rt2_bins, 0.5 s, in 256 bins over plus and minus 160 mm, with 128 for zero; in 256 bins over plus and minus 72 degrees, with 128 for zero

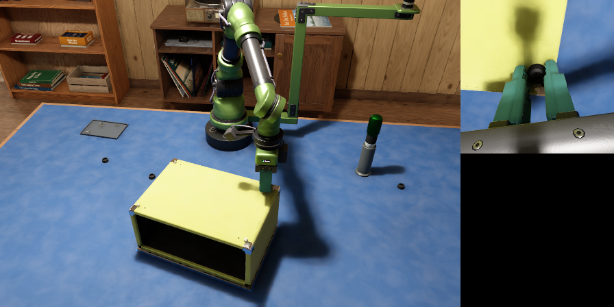R 411 148 163, 0 0 -100, -100 0 0, 20. Camera 1140 166 814, -78 -11 -61, -13 99 -1

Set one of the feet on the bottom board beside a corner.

0 128 128 129 128 128 128 161
